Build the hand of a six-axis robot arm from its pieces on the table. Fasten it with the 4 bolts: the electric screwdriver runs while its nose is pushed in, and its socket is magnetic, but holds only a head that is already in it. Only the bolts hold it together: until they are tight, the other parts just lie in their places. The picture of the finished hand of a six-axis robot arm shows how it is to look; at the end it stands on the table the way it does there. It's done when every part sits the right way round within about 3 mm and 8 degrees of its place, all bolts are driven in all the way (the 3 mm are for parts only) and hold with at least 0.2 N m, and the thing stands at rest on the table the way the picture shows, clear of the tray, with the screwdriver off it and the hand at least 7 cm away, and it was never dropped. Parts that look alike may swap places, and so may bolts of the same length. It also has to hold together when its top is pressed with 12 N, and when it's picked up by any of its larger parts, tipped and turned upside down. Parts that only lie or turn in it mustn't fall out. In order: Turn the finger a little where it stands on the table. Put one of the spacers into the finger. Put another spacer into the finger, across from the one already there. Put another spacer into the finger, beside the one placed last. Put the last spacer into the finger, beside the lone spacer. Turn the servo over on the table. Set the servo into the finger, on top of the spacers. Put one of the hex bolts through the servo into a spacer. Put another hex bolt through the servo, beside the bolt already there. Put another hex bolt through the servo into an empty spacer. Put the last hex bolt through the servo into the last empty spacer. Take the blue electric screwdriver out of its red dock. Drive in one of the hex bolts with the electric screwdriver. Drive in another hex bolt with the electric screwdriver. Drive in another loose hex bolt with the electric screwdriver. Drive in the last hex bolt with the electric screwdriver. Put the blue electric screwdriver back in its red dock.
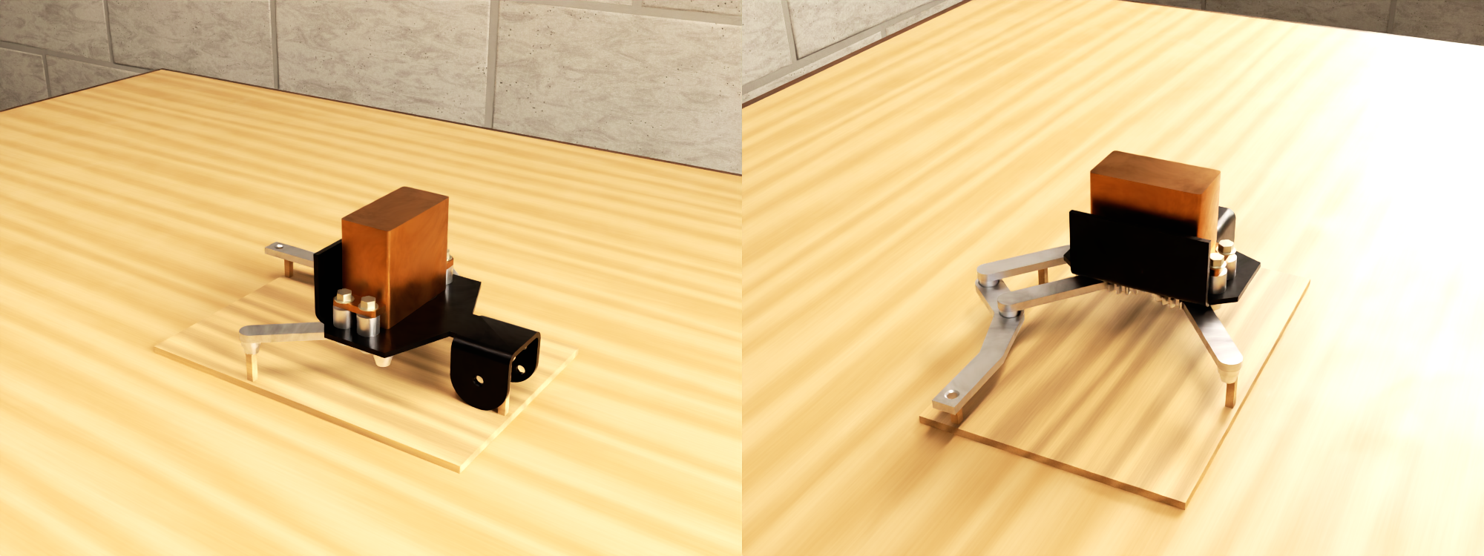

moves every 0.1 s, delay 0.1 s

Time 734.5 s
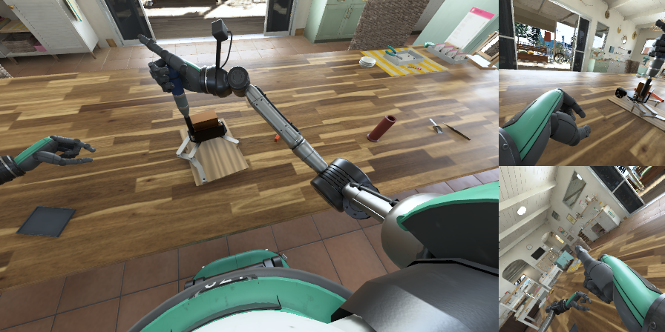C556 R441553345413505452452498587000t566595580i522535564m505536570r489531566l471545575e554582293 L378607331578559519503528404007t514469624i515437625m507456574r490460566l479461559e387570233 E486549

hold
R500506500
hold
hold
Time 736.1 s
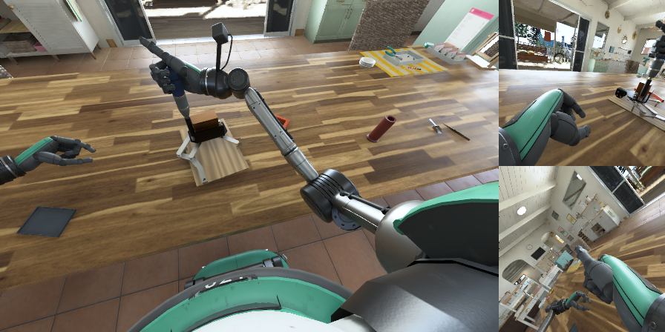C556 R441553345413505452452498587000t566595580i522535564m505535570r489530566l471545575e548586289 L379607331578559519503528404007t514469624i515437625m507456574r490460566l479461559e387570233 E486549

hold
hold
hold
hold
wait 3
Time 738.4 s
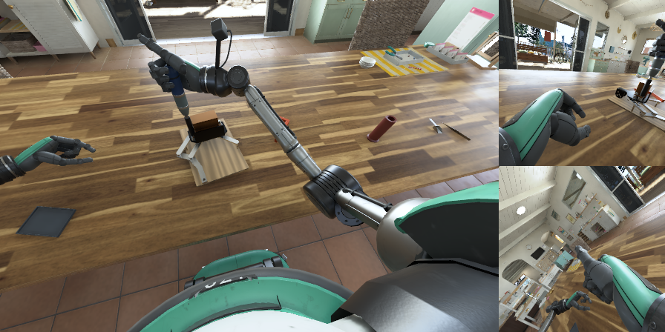C556 R441552345413505452452499587000t566595580i522535564m505535570r489530565l471545575e550584290 L379607331578559519503528404007t514469624i515437625m507456574r490460566l479461559e387570233 E486549

R495494510e503483516
R495499510
R497501506e501493507
R499500502500500499500
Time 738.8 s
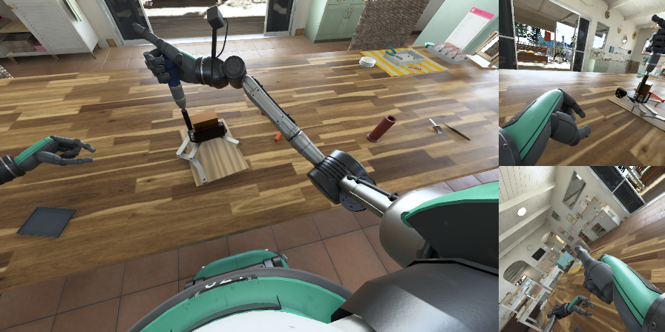C556 R439549349413504451451498587000t566595580i522535564m505535570r489530565l471545575e551578296 L378607331578559519503528404007t514469624i515437625m507456574r490460566l479461559e387570233 E486549

hold
hold
hold
hold
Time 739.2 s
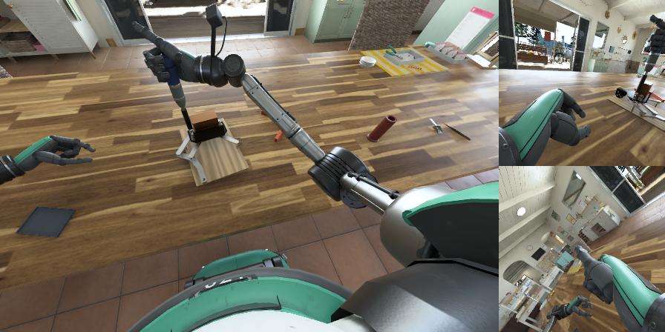C556 R439549349413504451451499587000t566595580i522535564m505535570r489530565l471545575e551577297 L378607331578559519503528404007t514469624i515437625m507456574r490460566l479461559e387570232 E486549

hold
hold
R501499499501500499500
hold
hold
R500499500
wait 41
R500501499
R500503499
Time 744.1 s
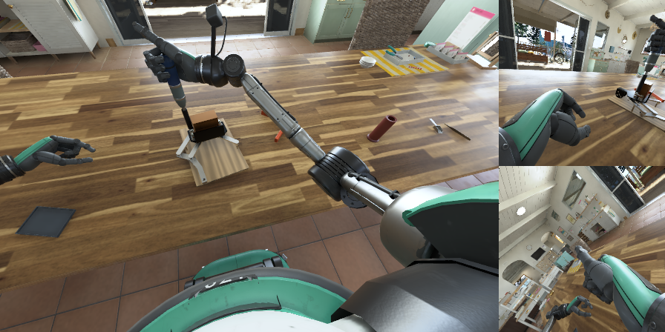C556 R439549349413505451451499587000t566595580i522535564m505535570r489530565l471545575e551577297 L379607331578559519503528404007t514469624i515437625m507456574r490460566l479461559e387570232 E486549

R500504499
R500503500
R500502500
R500503500
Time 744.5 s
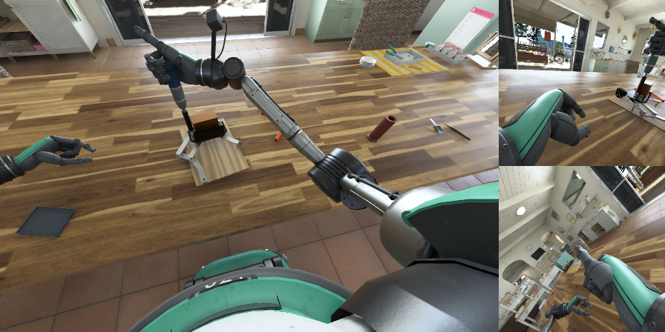C556 R439550349413505451451499587000t566595580i522535564m505535570r489530565l471545575e551578296 L379607331578559519503527404007t514469624i515437625m507456574r490460566l479461559e387570232 E486549

R500503499
R501504499
R501505500
R500505500
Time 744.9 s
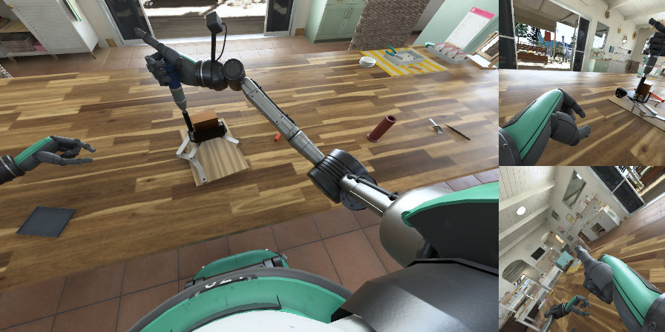C556 R439551349413505451451498587000t566595580i522535564m505535570r489530565l471545575e551578296 L378607331578559519503528404007t514469624i515437625m507456574r490460566l479461559e387570233 E486549

R500505500
R500505500
hold
R500504501
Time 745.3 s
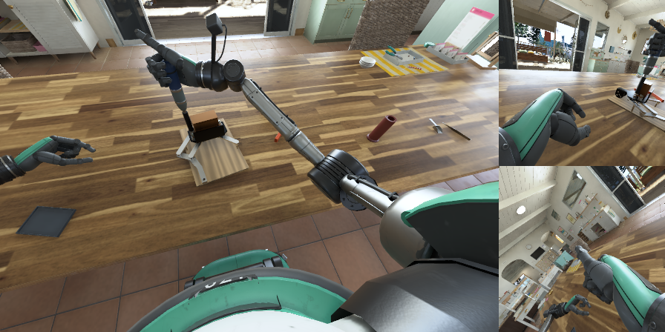C556 R439552349413506451451498587000t566595580i522535564m505535569r489530565l471545575e551578296 L378607331578559519503528404007t514469624i515437625m507456574r490460566l479461559e387570233 E486549

hold
R501504500
hold
hold
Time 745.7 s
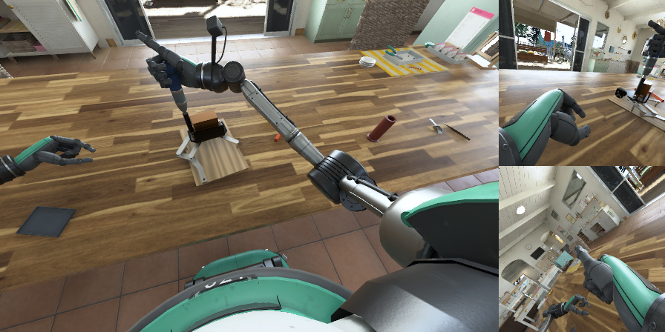C556 R439553349413506452451498587000t566595580i522535564m505535569r489530565l471545575e551579296 L378607331578559519503528404007t514469624i515437625m507456574r490460566l479461559e387570233 E486549

hold
Rr500503495l500500499
Re484512487
hold
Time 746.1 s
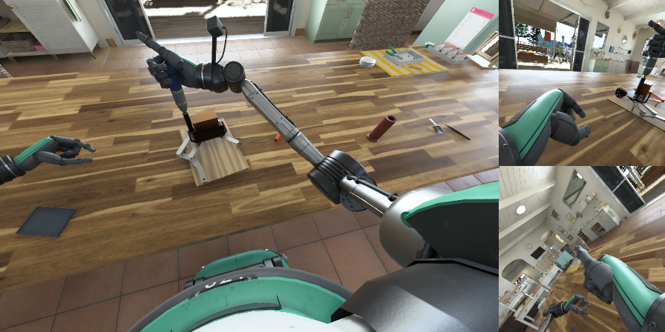C556 R439553349413506451451498587000t566595580i522534564m505535569r489530565l472545575e551579296 L378607331578559519503528404007t514469624i515437625m507456574r490460566l479461559e387570233 E486549

hold
hold
Rm500503494
Rl500499498
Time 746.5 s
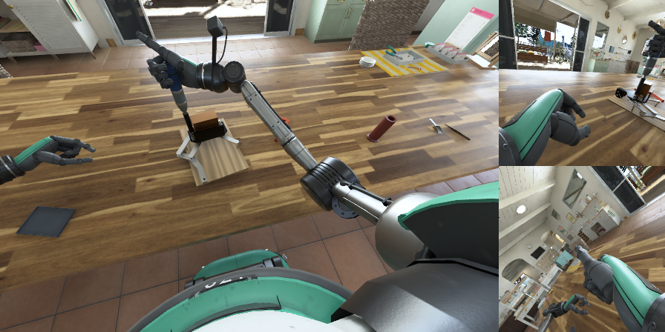C556 R439553349413506451451498587000t566595580i522534564m505535569r489530565l472544575e547581293 L378607331578559519503528404007t514469624i515437625m507456574r490460566l479461559e387570233 E486549

Rr500502494
hold
hold
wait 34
R500499500e504498502
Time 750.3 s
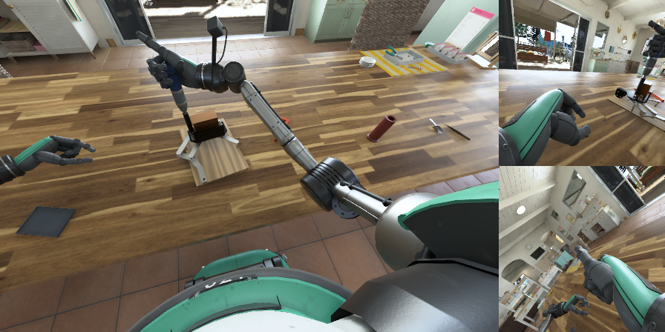C556 R439553349413506451451498587000t566595580i522534564m505535569r489530564l472544575e547581293 L378607331578559519503528404007t514469624i515437625m507456574r490460566l479461559e387570233 E486549

R500492500e508493508
R500481500e513485514
R499468500e512479519
R500459499
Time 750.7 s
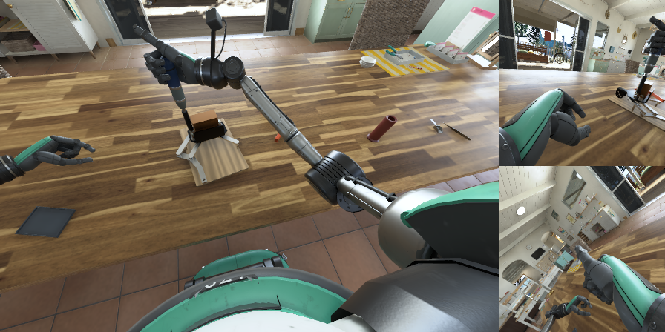C556 R439548349413505451451499587000t566595580i522534564m505535569r489530564l472544575e550579295 L379607331578559519503527404007t514469624i515437625m507456574r490460566l479461559e387570232 E486549

R502457500
R514464506
R531479513
R544493518
